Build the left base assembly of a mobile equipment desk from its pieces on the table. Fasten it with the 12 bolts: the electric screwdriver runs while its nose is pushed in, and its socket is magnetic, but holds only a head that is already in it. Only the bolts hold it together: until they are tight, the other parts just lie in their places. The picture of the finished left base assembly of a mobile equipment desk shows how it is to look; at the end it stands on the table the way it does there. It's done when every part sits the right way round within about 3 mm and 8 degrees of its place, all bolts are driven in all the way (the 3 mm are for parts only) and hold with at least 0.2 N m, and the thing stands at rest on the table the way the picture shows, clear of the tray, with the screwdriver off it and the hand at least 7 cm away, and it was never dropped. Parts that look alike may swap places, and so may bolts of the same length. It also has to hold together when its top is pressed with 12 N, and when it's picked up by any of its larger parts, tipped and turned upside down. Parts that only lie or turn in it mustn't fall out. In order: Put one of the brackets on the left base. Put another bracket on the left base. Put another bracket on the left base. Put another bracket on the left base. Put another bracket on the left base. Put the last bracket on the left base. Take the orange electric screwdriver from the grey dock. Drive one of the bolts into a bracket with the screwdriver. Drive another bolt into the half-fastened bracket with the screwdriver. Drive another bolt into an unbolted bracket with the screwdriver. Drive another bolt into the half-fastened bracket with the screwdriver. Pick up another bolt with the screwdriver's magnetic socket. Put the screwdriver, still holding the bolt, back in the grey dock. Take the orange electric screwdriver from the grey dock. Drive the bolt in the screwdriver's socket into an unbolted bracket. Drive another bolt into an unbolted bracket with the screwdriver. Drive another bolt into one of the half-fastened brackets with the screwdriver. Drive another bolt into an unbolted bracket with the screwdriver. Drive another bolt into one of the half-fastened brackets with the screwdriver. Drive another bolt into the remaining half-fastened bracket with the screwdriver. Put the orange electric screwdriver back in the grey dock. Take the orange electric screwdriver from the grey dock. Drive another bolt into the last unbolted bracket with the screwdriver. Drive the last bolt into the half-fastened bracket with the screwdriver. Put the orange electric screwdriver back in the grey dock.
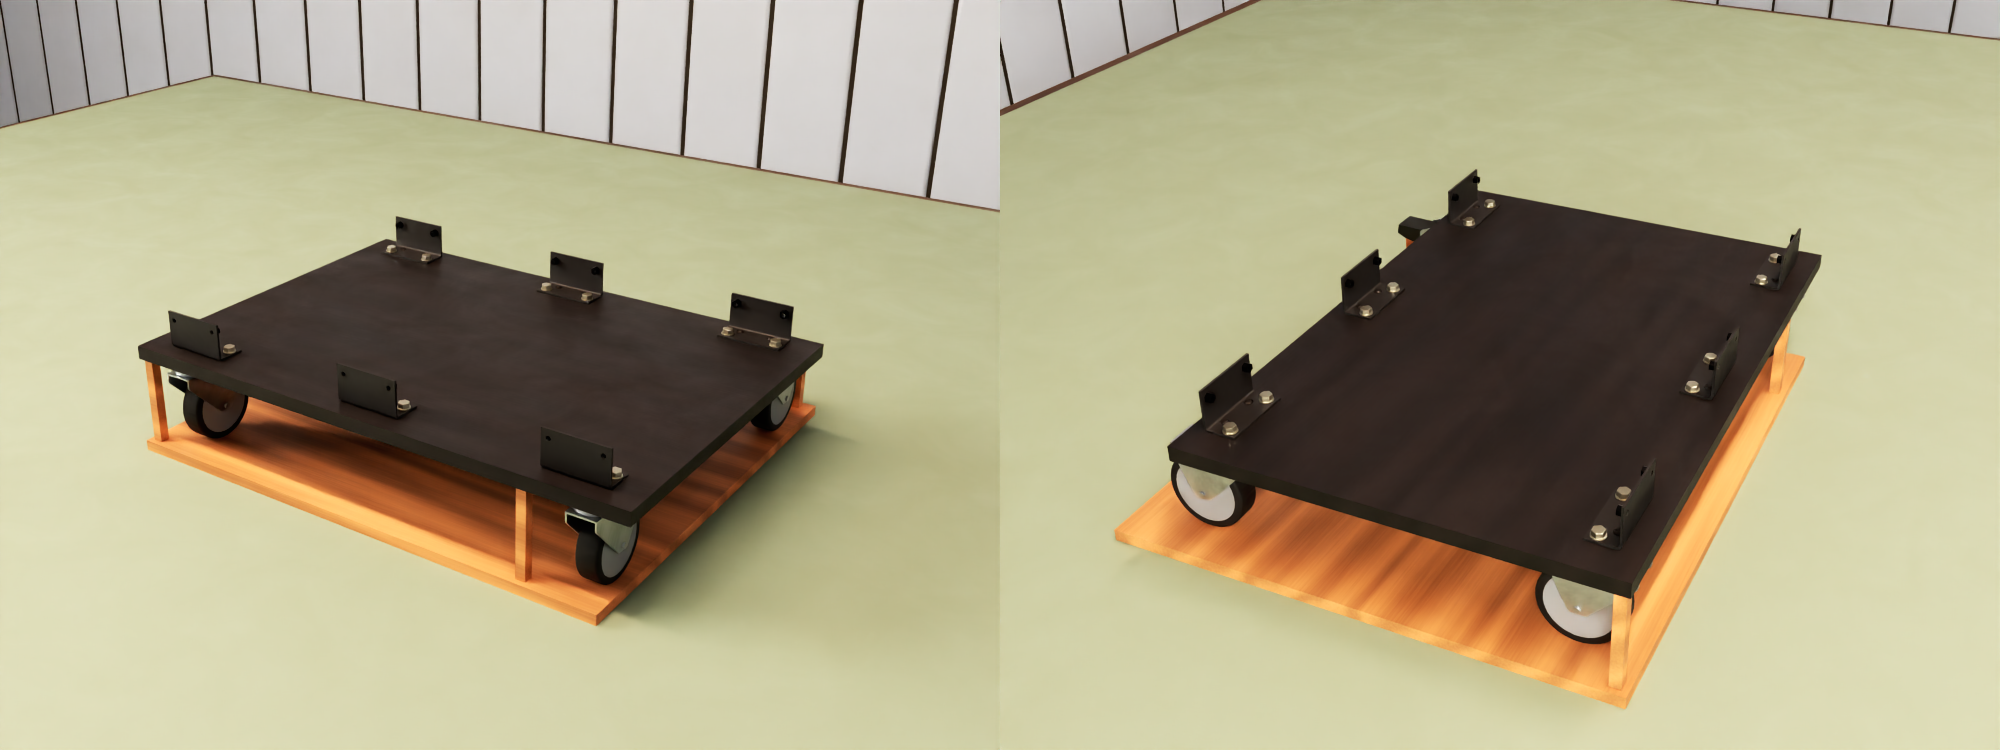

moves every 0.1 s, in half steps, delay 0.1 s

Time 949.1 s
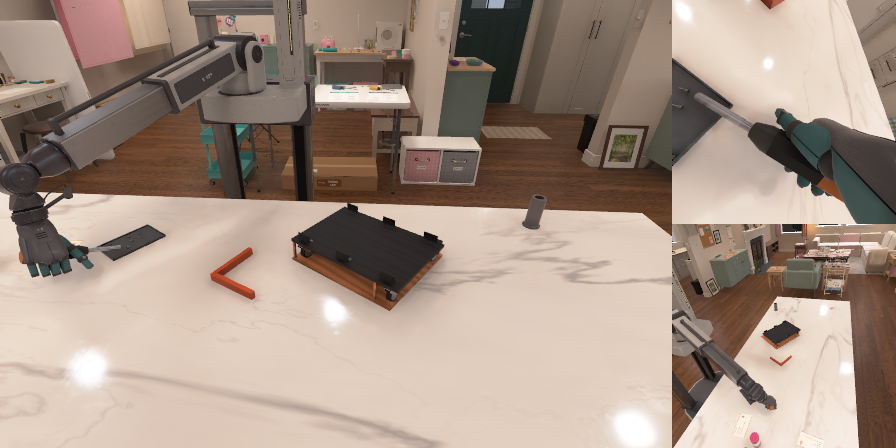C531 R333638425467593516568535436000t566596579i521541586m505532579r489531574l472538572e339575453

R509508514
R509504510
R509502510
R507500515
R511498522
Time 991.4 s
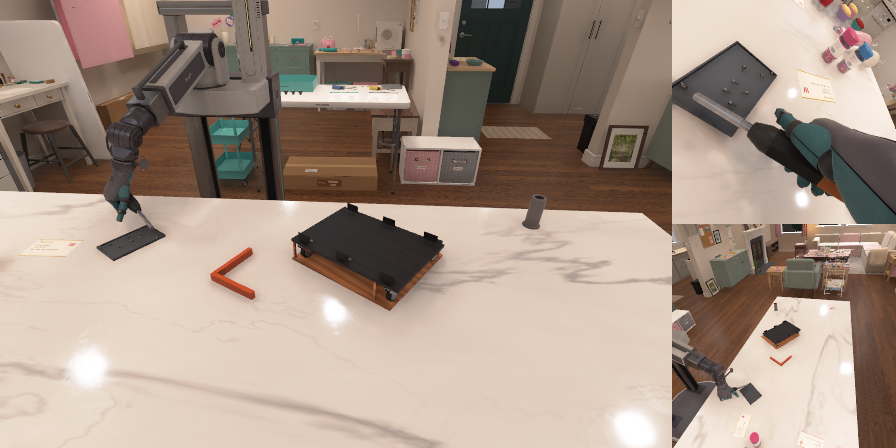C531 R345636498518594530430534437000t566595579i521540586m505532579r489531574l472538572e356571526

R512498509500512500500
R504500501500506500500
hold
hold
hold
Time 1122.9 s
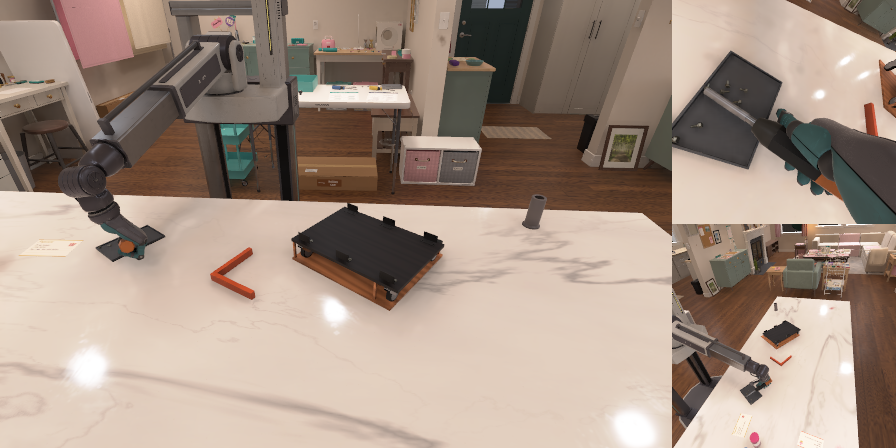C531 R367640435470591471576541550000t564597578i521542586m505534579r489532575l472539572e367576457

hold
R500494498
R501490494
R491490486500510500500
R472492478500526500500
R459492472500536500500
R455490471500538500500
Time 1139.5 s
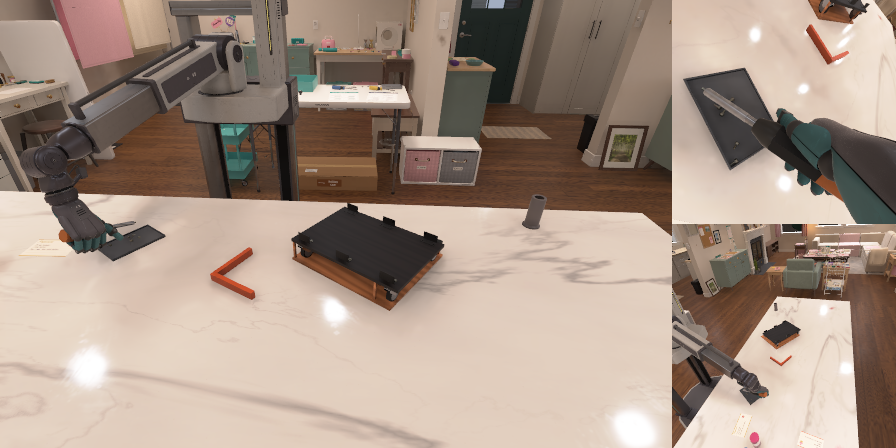C531 R343632440459591504587541472000t564597578i521542586m505534579r489532575l472539572e346569465

R551474501490496502500
R574456502479494505500
R592448506475492506500
R601450510475492506500
R601454510476492503500
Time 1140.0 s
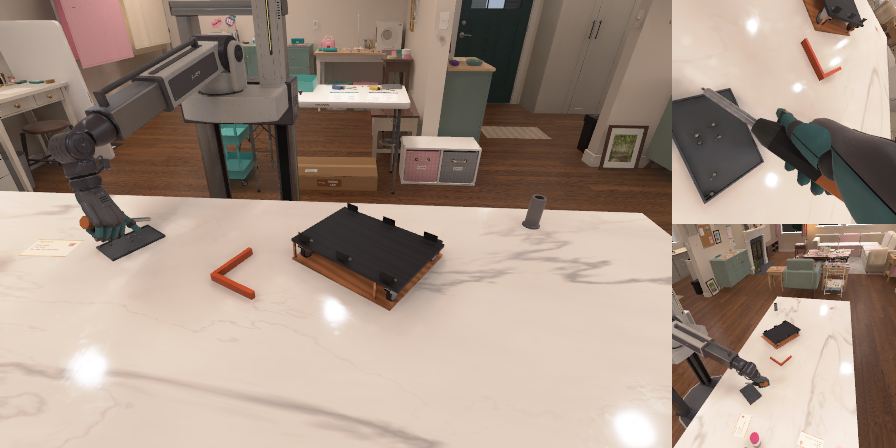C531 R361623440455589489587540470000t564597578i521542586m505534579r489532575l472539572e367560476

R600454508478492503500
R594460507480494502500
R594464509482494502500
R596466509482494502500
R597466504482494500500
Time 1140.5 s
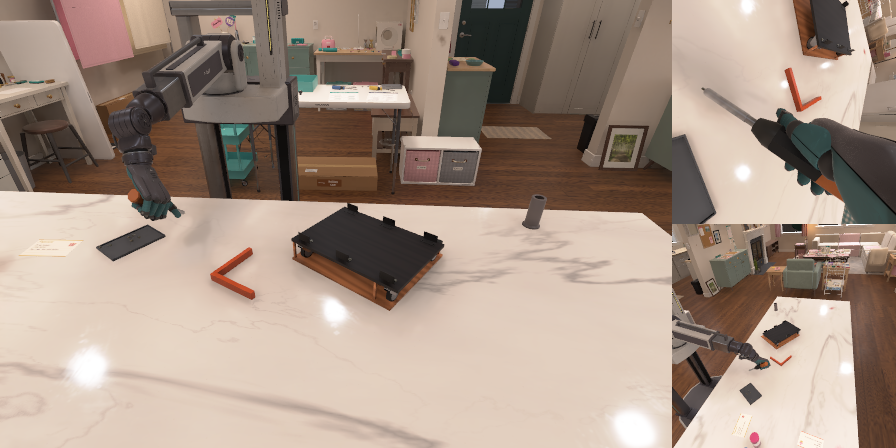C531 R388611442453583469587537468000t564597578i521542586m505534579r489532575l472539572e390553489

R602468506482494500500
R603470509482494500500
R603474511482492502500
R601476510482494500500
R601474512484494500500
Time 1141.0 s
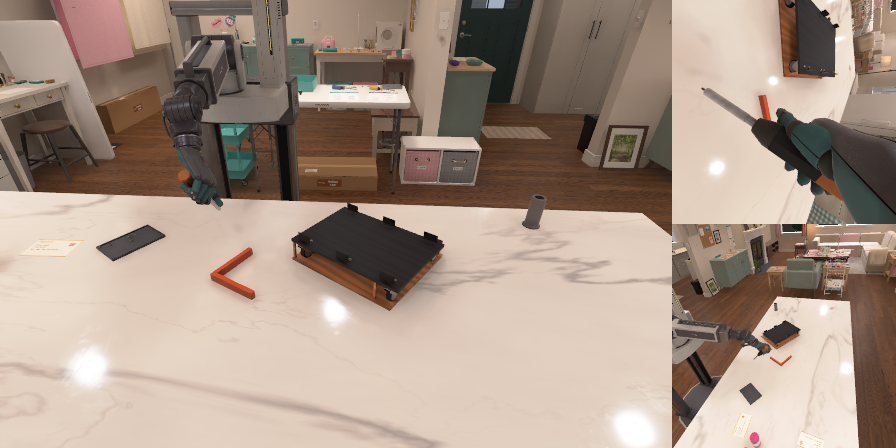C531 R414604444453575454588534467000t565596578i521542586m505534579r489532575l472539572e409551498

R602470516484494500500
R600470516482494500500
R598472515482492500500
R598474515482492500500
R596476515481494498500
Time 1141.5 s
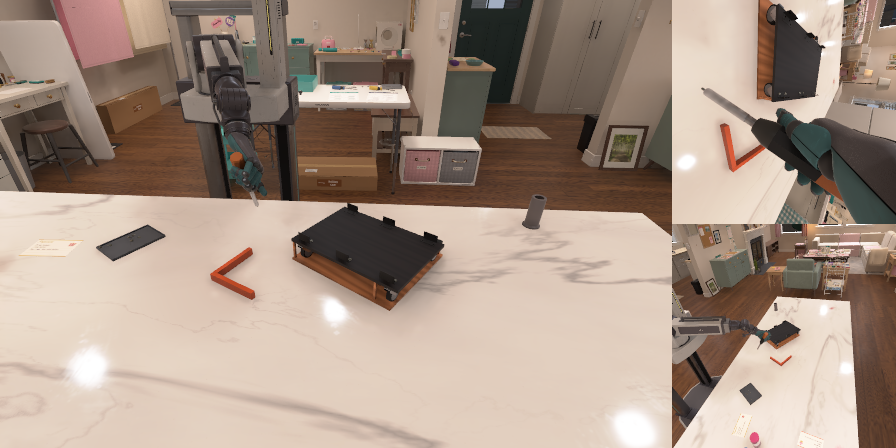C531 R442596447455565439589529466000t565596578i521542586m505534579r489532575l472539572e430549508

R597476521481494498500
R600476526482492500500
R601474528480492501500
R600474526479492499500
R598478527477492497500
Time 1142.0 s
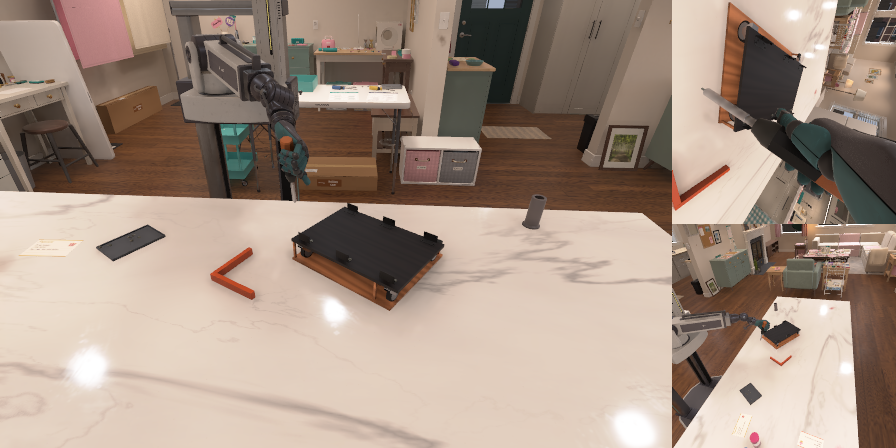C531 R470589453459552425591523466000t565596578i521542586m505534579r489532574l472539572e450550518

R596482527475492498500
R587488529475492498500
R581492533475490498500
R566496528479492497500
R550500519485494497500
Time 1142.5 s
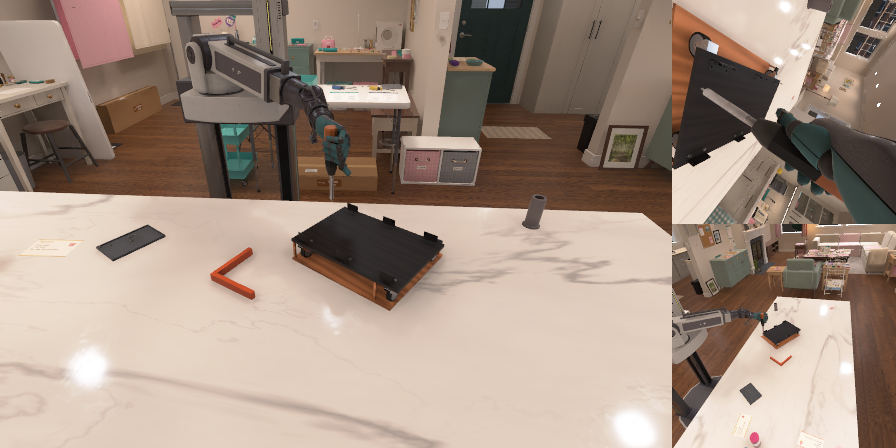C531 R496584461466534412594514469000t565596578i521542586m505534579r489532574l472539572e469555530

R531504509492496500500
R516504500
R503502497
hold
hold
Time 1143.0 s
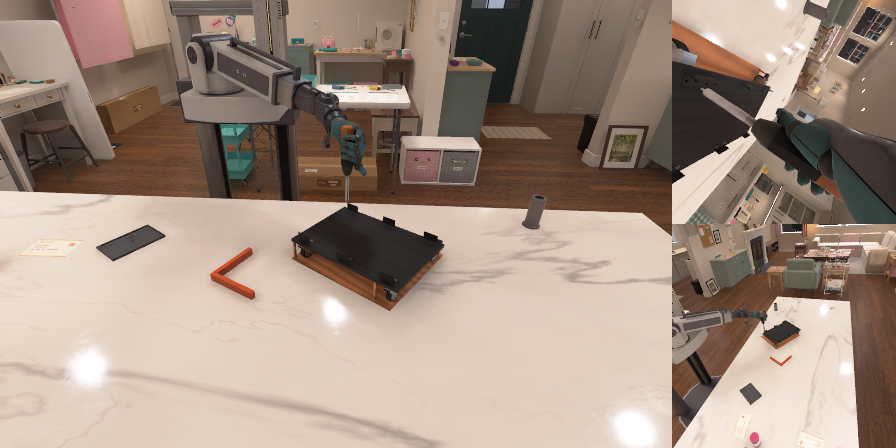C531 R505585464469527409595511470000t565596578i521542586m505534579r489532574l472539572e475559532

hold
hold
hold
hold
R498498498502500500500
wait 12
R497502497
R497506495
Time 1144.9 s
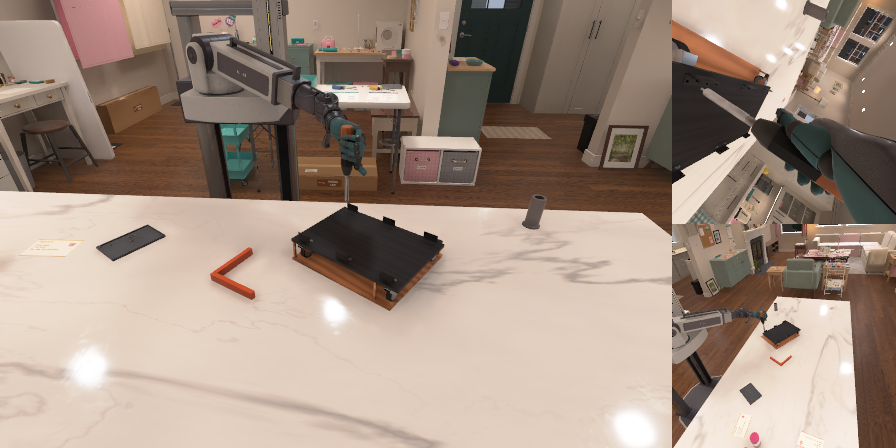C531 R505585464469527409595511471000t565596578i521542586m505534579r489532574l472539572e474559532

R497510495
R497512497
R498510498
R498510500
R500510500
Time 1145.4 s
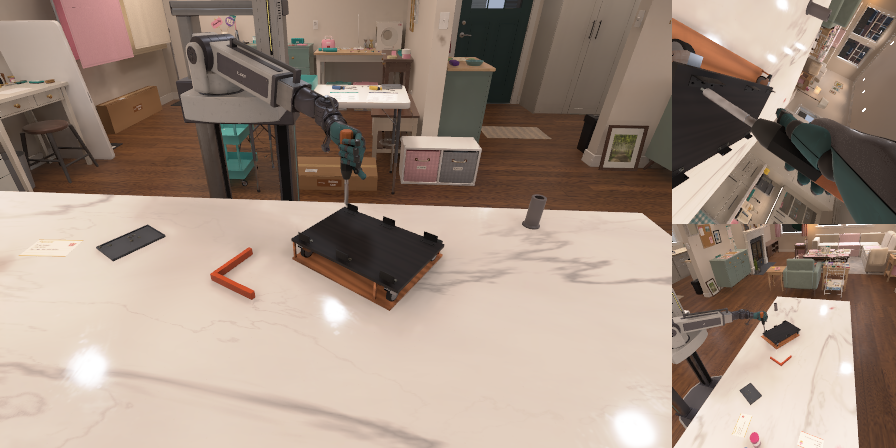C531 R505587463469527409595511471000t565596578i521542586m505534579r489532574l472539572e474561532

R500508498
R497508497
R495508497
R496508499
R496510499
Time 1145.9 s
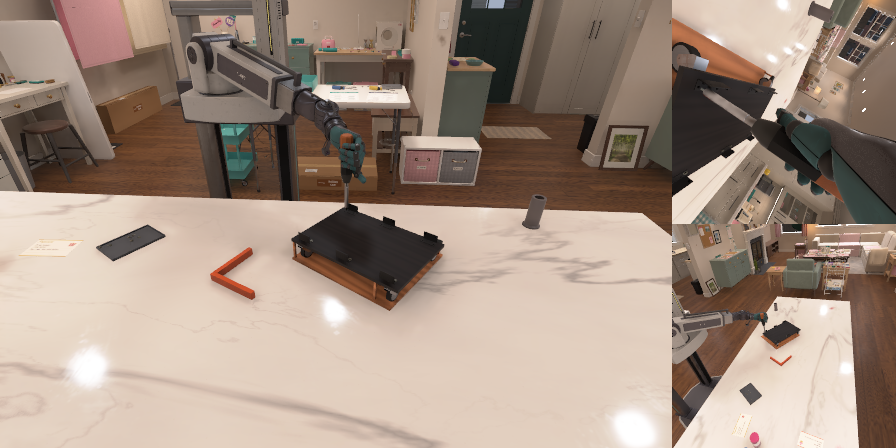C531 R505590463469527409595511471000t565596578i521542586m505534579r489532574l472539572e474563532

R496508501
R497504503
R498500500
R501500494
R502500489
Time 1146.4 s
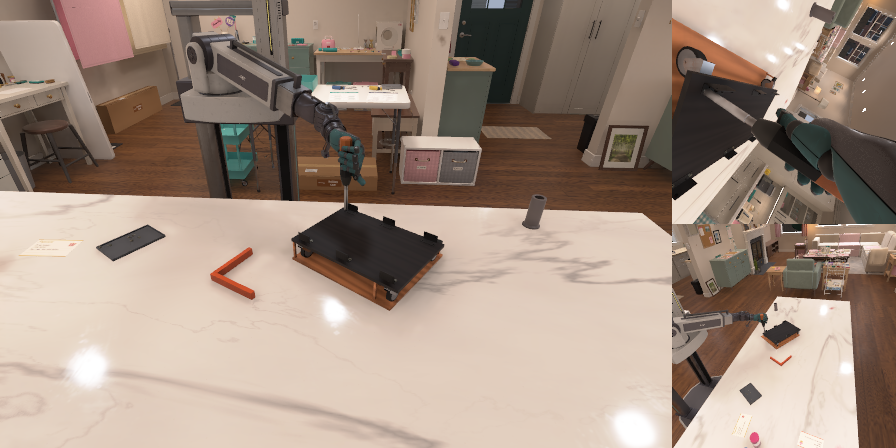C531 R504592464469527409595511471000t565596578i521542586m505534579r489532574l472539572e474565532

R502500491i500498495
R503500497
R500500502
R497500505
R493500504
